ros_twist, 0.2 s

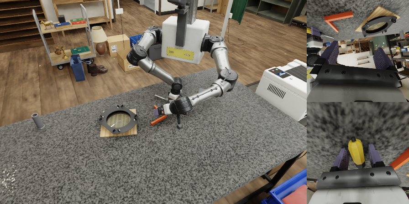R 331 58 18, -1 -5 -100, 99 -17 0, 54. L 632 89 195, -23 -66 -71, 75 -58 30, 94. Base. Camera 1383 358 942, -70 -31 -65, -41 91 0

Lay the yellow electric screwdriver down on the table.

right_twist: {linear: {x: 0.000, y: 0.000, z: 0.000}, angular: {x: 0.00, y: 0.00, z: 0.00}}
right_gripper: {position: 0.060}
left_twist: {linear: {x: 0.000, y: 0.000, z: 0.000}, angular: {x: 0.00, y: 0.00, z: 0.00}}
left_gripper: {position: 0.094}
cmd_vel: {linear: {x: 0.000, y: 0.000}, angular: {z: 0.00}}
